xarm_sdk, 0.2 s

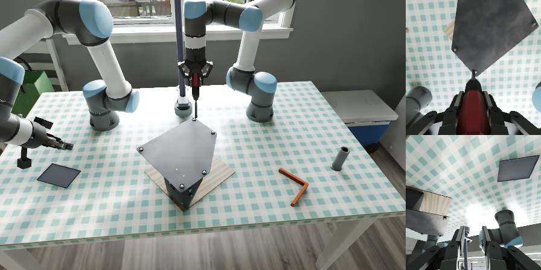R 529 -400 1052, -50 28 -82, -50 -87 1, 29. L 264 53 1109, 0 0 -100, -6 -100 0, 33. Camera 1165 -8 1638, -74 7 -67, 9 100 1
right.set_servo_cartesian([529.0, -400.3, 1052.4, 179.6, 35.1, -30.0])
right.set_gripper_position(293)
left.set_servo_cartesian([264.1, 52.7, 1108.6, -180.0, 0.1, -3.3])
left.set_gripper_position(328)

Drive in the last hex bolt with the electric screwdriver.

right.set_servo_cartesian([528.9, -400.2, 1052.6, 179.6, 35.1, -30.0])
left.set_servo_cartesian([301.5, 79.8, 1120.6, -179.8, 0.2, -3.3])
left.set_gripper_position(0)
